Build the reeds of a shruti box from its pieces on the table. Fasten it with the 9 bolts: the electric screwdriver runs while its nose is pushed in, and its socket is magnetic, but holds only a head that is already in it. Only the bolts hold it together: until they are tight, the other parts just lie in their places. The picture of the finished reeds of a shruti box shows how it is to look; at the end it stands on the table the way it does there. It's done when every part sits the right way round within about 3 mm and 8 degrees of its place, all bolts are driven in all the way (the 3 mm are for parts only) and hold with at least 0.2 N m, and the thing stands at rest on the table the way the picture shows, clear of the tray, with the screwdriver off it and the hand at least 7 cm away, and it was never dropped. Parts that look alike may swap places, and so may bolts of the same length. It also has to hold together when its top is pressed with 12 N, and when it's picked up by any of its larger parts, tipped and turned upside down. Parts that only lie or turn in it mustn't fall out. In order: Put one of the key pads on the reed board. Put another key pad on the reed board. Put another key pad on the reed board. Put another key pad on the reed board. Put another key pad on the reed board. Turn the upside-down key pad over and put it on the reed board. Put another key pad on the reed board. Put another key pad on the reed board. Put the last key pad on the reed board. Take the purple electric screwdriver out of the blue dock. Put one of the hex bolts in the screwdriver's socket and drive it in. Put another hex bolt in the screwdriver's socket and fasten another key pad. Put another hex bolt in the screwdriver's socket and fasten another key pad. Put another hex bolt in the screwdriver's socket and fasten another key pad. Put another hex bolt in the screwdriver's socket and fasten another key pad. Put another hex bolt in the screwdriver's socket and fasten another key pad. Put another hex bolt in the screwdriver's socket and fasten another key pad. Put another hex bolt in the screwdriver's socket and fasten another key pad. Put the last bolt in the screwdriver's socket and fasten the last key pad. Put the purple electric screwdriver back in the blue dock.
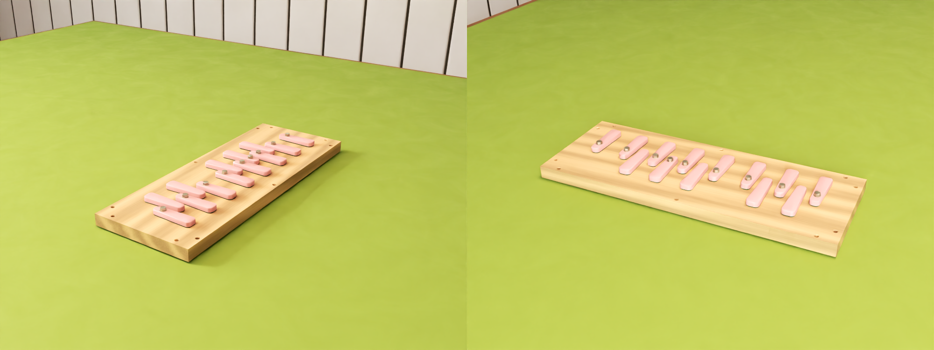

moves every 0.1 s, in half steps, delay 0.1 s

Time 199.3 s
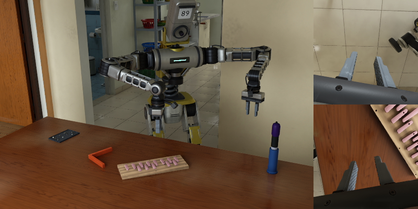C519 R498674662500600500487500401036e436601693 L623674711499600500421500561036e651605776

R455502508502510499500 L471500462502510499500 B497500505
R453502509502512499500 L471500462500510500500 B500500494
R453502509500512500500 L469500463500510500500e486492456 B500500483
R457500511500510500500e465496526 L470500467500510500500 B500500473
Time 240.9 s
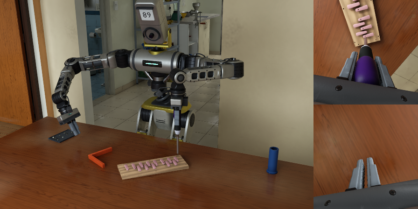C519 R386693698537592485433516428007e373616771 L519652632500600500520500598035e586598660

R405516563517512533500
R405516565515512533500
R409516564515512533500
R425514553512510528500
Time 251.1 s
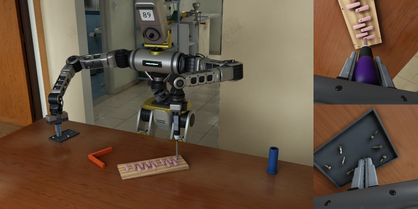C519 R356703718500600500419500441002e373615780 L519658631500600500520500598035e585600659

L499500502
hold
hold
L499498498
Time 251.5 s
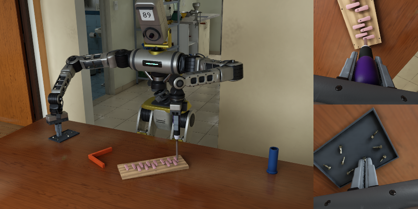C519 R356703718500600500419500441002e373615780 L518658631500600500520500598035e585600659

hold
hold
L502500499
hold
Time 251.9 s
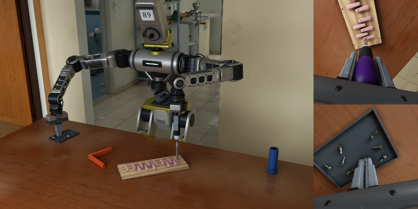C519 R356703718500600500419500441002e373615780 L518658631500600500520500598035e585600659

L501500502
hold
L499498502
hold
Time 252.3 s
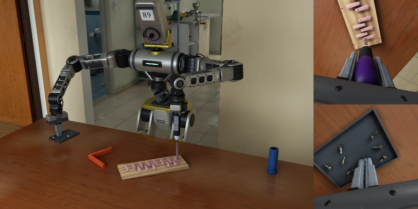C519 R356703718500600500419500441002e373615780 L519659631500600500520500598035e585600659

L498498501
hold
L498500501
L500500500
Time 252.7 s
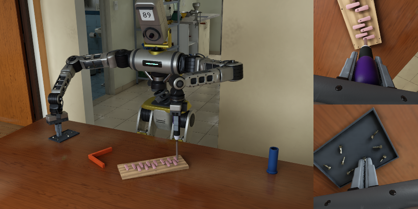C519 R356703718500600500419500441002e373615780 L518659631500600500520500598035e585600659

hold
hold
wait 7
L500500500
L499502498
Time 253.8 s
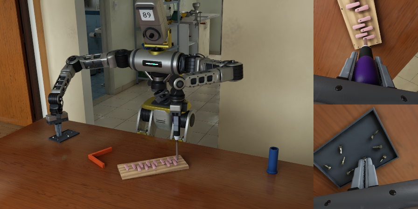C519 R356703718500600500419500441002e373615780 L519659631500600500520500598035e585600659

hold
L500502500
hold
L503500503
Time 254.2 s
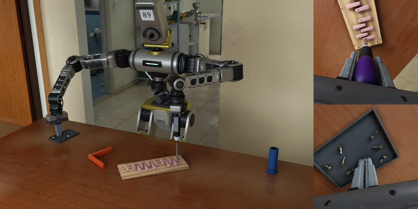C519 R356703718500600500419500441002e373615780 L519660631500600500520500598035e585600659

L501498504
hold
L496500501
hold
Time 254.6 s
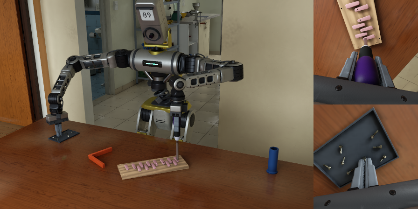C519 R356703718500600500419500441002e373615780 L519660631500600500520500598035e586600659

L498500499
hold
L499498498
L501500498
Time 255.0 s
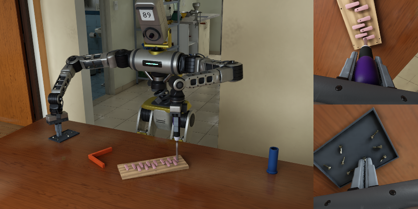C519 R356703718500600500419500441002e373615780 L518660631500600501520499598035e585600659

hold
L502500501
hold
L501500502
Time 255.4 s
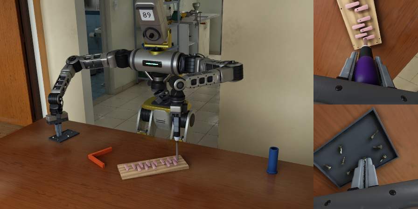C519 R356703719500600500419500441002e373615780 L519660631499600501520500598035e585601659

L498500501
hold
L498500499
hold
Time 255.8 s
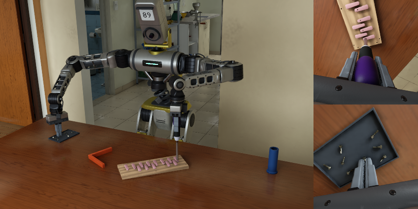C519 R356703719500600500419500441002e373615780 L519660631500600500520500598035e585601659

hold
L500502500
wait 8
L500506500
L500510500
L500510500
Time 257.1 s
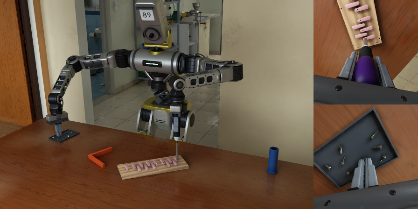C519 R356703719500600500419500441002e373615780 L519660631500600500520500598035e585601659

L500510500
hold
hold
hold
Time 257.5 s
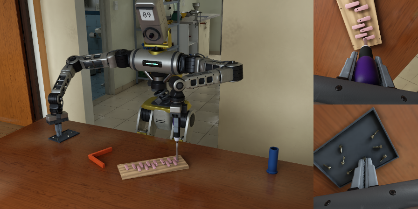C519 R356703719500600500419500441002e373615780 L519661631500600500520500598035e585601659

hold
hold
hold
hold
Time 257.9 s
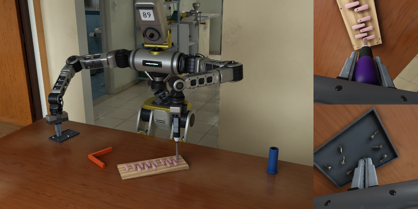C519 R356703719500600500419500441002e373615780 L519661631500600500520500598035e585601659

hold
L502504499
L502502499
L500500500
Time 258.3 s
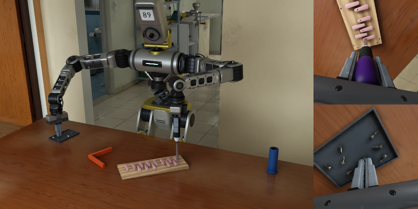C519 R356703719500600500419500441002e373615780 L519661631500600500520500598035e585601659

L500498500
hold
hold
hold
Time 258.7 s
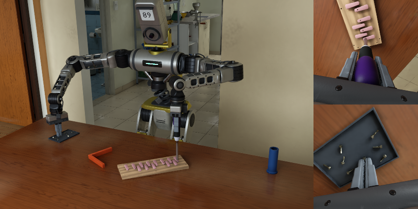C519 R356703719500600500419500441002e373615780 L519660632499600500520500598035e586601659

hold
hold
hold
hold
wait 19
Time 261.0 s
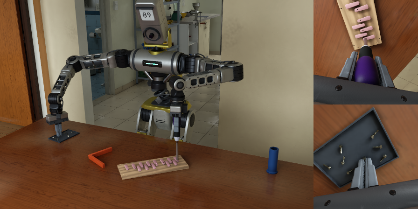C519 R356703719500600500419500441002e373615780 L519660631499600500520500598035e586601659

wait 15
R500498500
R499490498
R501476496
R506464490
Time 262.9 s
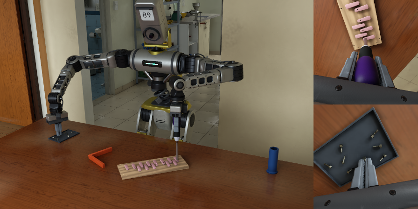C519 R356702719501600500419500441002e373615780 L519660631500600500520500598035e586601659

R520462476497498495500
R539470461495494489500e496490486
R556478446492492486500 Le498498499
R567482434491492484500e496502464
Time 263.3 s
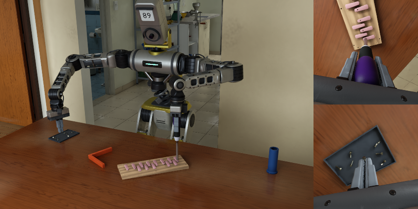C519 R362695712506600497421503439002e373613780 L519660632500600500520500598035e586601659

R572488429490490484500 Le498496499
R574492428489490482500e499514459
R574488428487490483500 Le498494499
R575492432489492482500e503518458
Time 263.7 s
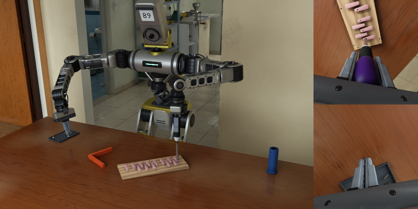C519 R378693697518598490426507433002e372613771 L519661631499600500520500598035e586601659

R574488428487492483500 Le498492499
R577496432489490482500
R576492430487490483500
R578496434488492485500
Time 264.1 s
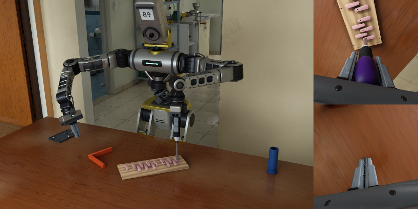C519 R394691682531594484432510428002e373615761 L519660631500600500520500598035e586601659

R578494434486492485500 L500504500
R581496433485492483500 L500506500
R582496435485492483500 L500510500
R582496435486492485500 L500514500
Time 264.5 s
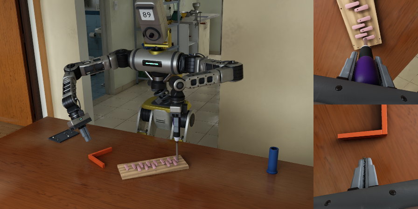C519 R411690668543587477438511423002e377620750 L519661632500600500520500598035e586601659

R580498437486492485500 L500516500
R582498437485492483500 L502516499
R583500438486492485500 L502518499
R583500438486494485500
